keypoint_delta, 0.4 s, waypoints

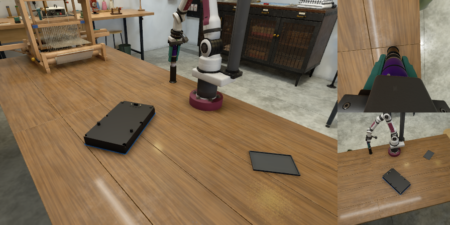R 30 393 1274, -10 98 17, 86 0 50, 35. Camera 538, 1 52 86, 100 -1 0

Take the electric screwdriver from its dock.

R500491500530499518470499482
